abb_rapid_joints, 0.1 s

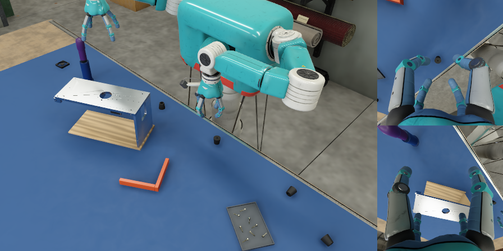R joints 93 67 -50 98 -72 115 148, 441 -274 311, 0 0 -100, 0 100 0, 126, tips 0 -73 123, 72 0 123, 0 72 123, -72 0 123. L joints 88 63 -68 131 -80 89 -3, 341 185 150, 0 0 -100, 0 -100 0, 61, tips 0 41 124, 34 0 124, 0 -34 124, -34 0 124. Torso joints 342. Base. Camera 1054 800 910, -53 -53 -66, -71 70 1
T_ROB_R: MoveAbsJ [93.2,66.5,-50.3,98.4,-72.3,114.6,148.3], vmax, fine, tool0;
T_ROB_R: g_MoveTo 126.1;
T_ROB_R: Set_thumb [0.0,-72.5,123.2];
T_ROB_R: Set_index [72.4,0.0,123.3];
T_ROB_R: Set_middle [0.0,72.4,123.3];
T_ROB_R: Set_ring [-72.4,0.0,123.3];
T_ROB_L: MoveAbsJ [88.2,62.9,-67.7,130.9,-79.9,89.1,-2.9], vmax, fine, tool0;
T_ROB_L: g_MoveTo 61.2;
T_ROB_L: Set_thumb [0.0,40.7,123.6];
T_ROB_L: Set_index [33.9,0.0,123.6];
T_ROB_L: Set_middle [0.0,-33.9,123.6];
T_ROB_L: Set_ring [-33.9,0.0,123.6];
Set_torso [342.3];
Set_base [0.0,0.0,0.0];

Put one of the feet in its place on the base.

T_ROB_R: MoveAbsJ [92.7,66.7,-50.6,99.0,-72.4,114.0,148.4], vmax, fine, tool0;
T_ROB_L: MoveAbsJ [81.9,64.7,-70.4,135.0,-87.2,86.1,-2.5], vmax, fine, tool0;
T_ROB_L: g_MoveTo 45.6;
T_ROB_L: Set_thumb [0.0,31.5,122.6];
T_ROB_L: Set_index [25.8,0.0,122.1];
T_ROB_L: Set_middle [0.0,-25.8,122.1];
T_ROB_L: Set_ring [-25.8,0.0,122.1];
Set_torso [346.3];
